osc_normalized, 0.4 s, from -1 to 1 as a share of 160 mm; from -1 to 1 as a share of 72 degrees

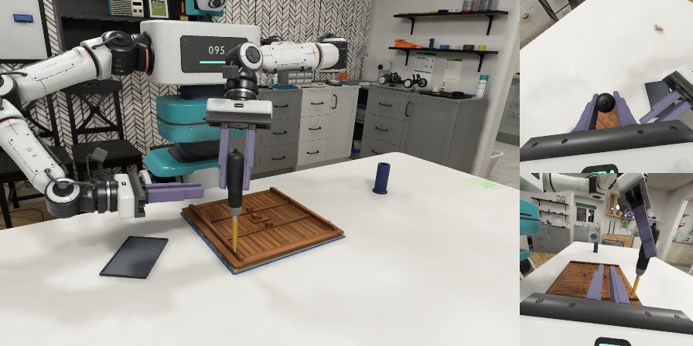R 416 -172 139, 10 99 -9, 99 -11 0, 14. L 530 -136 192, 40 -28 -87, -57 -82 0, 34. Base. Camera 1107 -431 457, -80 49 -35, 51 86 3

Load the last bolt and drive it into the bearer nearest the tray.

[0.000, 0.000, 0.000, 0.000, 0.000, 0.000, 0.78, 0.000, 0.000, -0.060, 0.000, 0.000, 0.000, 0.99, 0.000, 0.000, 0.000]
